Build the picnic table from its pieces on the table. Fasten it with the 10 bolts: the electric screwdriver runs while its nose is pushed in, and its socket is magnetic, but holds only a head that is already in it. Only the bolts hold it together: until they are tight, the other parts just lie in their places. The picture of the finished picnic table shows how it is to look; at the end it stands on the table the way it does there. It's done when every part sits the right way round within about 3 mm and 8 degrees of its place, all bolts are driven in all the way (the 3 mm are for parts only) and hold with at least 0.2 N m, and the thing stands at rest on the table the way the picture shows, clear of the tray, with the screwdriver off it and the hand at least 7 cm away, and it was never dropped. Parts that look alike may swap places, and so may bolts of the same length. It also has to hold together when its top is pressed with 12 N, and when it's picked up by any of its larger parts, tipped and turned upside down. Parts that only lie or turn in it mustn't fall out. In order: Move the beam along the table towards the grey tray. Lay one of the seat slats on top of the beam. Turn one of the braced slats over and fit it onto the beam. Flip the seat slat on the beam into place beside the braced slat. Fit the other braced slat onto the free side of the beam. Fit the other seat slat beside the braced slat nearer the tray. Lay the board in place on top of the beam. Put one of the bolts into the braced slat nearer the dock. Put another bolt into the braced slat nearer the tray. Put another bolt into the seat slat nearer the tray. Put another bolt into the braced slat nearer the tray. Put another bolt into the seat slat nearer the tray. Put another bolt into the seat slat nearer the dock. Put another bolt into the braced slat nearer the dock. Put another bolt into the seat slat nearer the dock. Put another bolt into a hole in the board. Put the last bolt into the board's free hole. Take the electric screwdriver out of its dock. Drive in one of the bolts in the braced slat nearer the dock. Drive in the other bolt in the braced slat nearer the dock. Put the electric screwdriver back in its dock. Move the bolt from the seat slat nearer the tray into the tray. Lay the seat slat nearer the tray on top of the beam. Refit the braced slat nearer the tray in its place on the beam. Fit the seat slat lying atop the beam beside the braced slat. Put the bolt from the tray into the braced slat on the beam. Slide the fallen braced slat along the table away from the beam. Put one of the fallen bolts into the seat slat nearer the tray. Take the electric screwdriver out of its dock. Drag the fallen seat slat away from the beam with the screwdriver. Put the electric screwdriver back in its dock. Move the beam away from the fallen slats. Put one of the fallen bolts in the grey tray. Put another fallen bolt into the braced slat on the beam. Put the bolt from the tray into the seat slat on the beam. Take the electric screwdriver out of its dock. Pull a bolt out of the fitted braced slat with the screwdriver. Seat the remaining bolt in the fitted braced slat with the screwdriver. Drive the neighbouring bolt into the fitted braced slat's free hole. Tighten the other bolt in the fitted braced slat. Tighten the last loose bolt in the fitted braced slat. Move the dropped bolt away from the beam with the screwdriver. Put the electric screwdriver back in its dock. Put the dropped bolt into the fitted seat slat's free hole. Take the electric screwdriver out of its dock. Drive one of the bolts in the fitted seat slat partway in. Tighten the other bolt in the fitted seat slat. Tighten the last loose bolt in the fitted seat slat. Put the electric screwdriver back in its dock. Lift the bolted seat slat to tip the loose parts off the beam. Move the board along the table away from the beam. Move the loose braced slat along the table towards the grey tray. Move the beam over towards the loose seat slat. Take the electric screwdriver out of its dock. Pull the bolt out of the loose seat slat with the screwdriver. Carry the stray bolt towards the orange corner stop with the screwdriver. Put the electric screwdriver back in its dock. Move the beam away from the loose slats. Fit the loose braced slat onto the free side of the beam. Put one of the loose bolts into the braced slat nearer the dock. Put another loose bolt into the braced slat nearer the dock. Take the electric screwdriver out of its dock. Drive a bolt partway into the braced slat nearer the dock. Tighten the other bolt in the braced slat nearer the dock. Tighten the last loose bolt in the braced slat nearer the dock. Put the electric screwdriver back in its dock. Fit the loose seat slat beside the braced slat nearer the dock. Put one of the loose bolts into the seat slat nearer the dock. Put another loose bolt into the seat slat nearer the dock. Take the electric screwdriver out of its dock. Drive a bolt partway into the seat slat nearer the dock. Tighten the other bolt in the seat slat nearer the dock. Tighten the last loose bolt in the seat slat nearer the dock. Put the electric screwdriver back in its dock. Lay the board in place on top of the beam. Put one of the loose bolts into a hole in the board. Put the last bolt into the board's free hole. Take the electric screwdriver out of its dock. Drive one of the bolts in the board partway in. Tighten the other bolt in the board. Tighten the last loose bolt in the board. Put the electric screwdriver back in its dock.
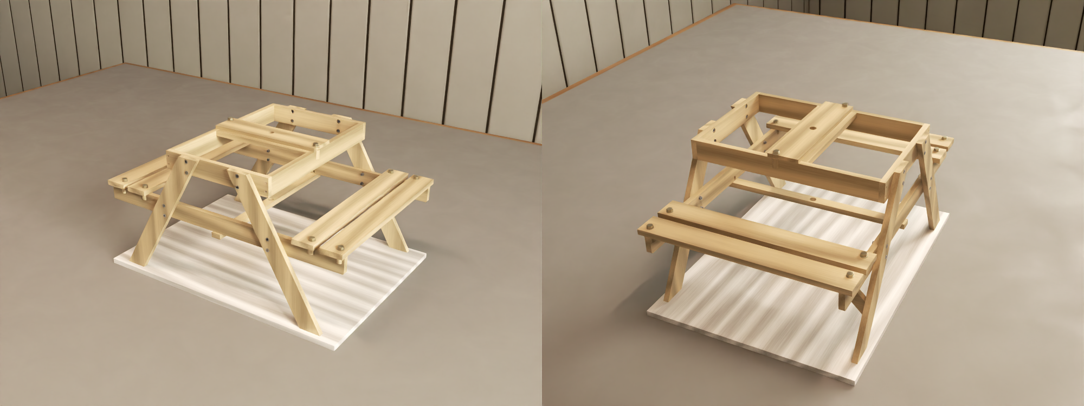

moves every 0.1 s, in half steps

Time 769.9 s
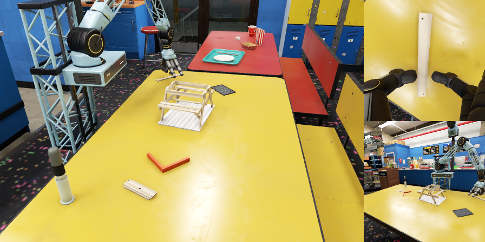C530 R474670733503600495558495418028t500473658i530625657m500525660r470624658e432504687

R501526503
R501534503
R502536501
R500526500
R500514500
